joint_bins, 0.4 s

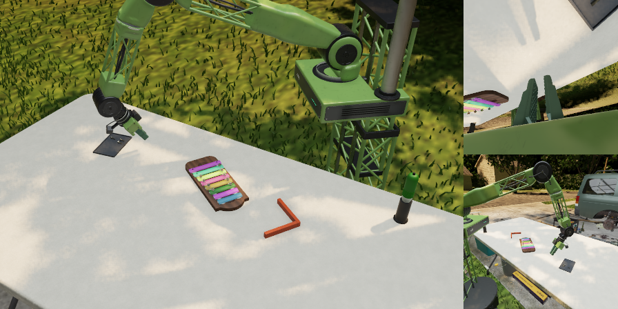R joints -1 64 94 -16 54 -5, 795 -38 60, -49 -23 -84, 35 -94 5, 14. Torso joints 791. Base. Camera 732 1566 1123, -14 -80 -59, -99 17 1

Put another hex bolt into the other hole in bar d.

141 138 96 157 163 147 35 128 128 128 128
